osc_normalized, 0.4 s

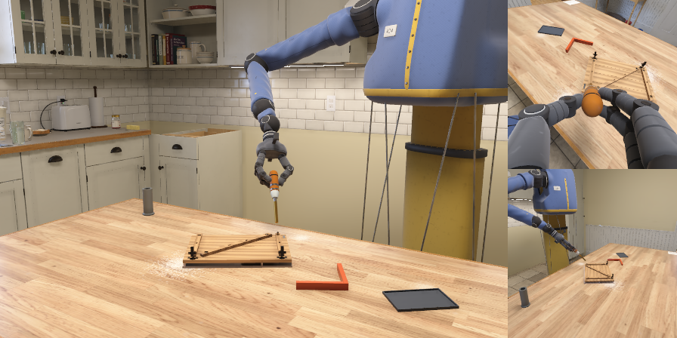R 613 -137 185, 38 64 -66, 89 -44 8, 18, tips 0 -25 175, 15 19 177, -15 13 176. Base. Camera 1498 1140 523, -52 -83 -19, -85 53 0

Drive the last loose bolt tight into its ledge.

[-0.118, -0.171, -0.082, 0.170, 0.019, -0.091, 0.96, 0.000, 0.000, 0.000, 0.000, 0.000, 0.000, 0.000, 0.000, 0.000, 0.000, 0.000, 0.000]
